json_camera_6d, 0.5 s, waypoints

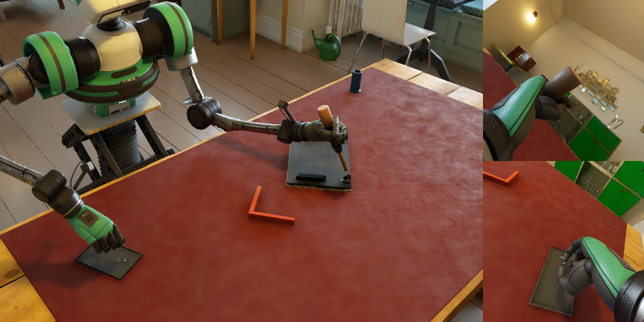R -335 213 1282, 12 68 72, 85 30 -42, 4, tips 18 33 106, 18 61 108, 6 44 74, -10 41 66, -22 39 59. L 268 -71 1389, 18 41 -89, -90 44 2, 0, tips 15 -49 121, 23 -43 123, 5 -46 123, -9 -33 64, -21 -36 65. Base. Camera 1720, 0 -82 -58
{"right": {"position": [-0.335, 0.213, 1.282], "rotation": [0.506, -0.665, 0.548, 0.854, 0.301, -0.424], "gripper": 0.004, "thumb": [0.018, 0.033, 0.106], "index": [0.018, 0.061, 0.108], "middle": [0.006, 0.044, 0.074], "ring": [-0.010, 0.041, 0.066], "little": [-0.022, 0.039, 0.059]}, "left": {"position": [0.268, -0.071, 1.389], "rotation": [-0.399, -0.798, -0.452, -0.898, 0.439, 0.018], "gripper": 0.000, "thumb": [0.015, -0.049, 0.121], "index": [0.023, -0.043, 0.123], "middle": [0.005, -0.046, 0.123], "ring": [-0.009, -0.033, 0.064], "little": [-0.021, -0.036, 0.065]}, "base": [0.000, 0.000, 0.000]}

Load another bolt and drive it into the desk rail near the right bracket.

{"right": {"position": [-0.335, 0.212, 1.282], "rotation": [0.146, -0.740, 0.656, 0.989, 0.089, -0.121], "gripper": 0.004, "thumb": [0.018, 0.033, 0.106], "index": [0.018, 0.061, 0.108], "middle": [0.006, 0.044, 0.074], "ring": [-0.010, 0.041, 0.066], "little": [-0.021, 0.039, 0.059]}, "left": {"position": [0.267, -0.072, 1.389], "rotation": [-0.399, -0.795, -0.457, -0.898, 0.439, 0.021], "gripper": 0.000, "thumb": [0.009, -0.063, 0.113], "index": [0.018, -0.033, 0.118], "middle": [0.005, -0.034, 0.115], "ring": [-0.009, -0.037, 0.060], "little": [-0.021, -0.039, 0.059]}, "base": [0.000, 0.000, 0.000]}
